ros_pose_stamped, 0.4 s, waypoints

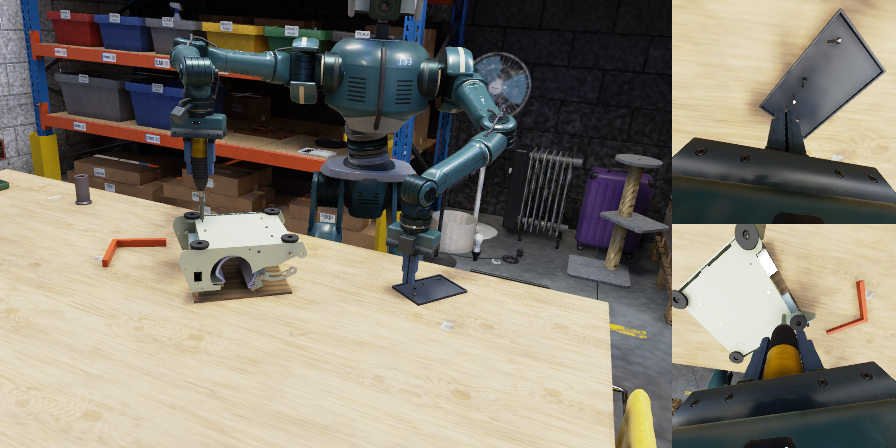R 478 -415 248, 0 1 -100, 0 -100 -1, 35. L 537 65 36, -1 0 -100, 51 86 0, 2. Base. Camera 1680 -133 579, -94 2 -35, 0 100 6
right_pose: {position: {x: 0.4776, y: -0.4149, z: 0.2484}, orientation: {x: -1.000, y: 0.002, z: 0.002, w: 0.003}}
right_gripper: {position: 0.0347}
left_pose: {position: {x: 0.5374, y: 0.0654, z: 0.0360}, orientation: {x: -0.264, y: -0.964, z: 0.000, w: 0.004}}
left_gripper: {position: 0.0016}
base: {forward: 0.0000, left: 0.0000, turn_left: 0.000}

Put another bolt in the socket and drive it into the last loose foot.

right_pose: {position: {x: 0.4764, y: -0.4127, z: 0.2431}, orientation: {x: -1.000, y: 0.003, z: -0.001, w: -0.001}}
right_gripper: {position: 0.0001}
left_pose: {position: {x: 0.5291, y: 0.0495, z: 0.0448}, orientation: {x: -0.162, y: -0.985, z: 0.063, w: -0.009}}
left_gripper: {position: 0.0001}
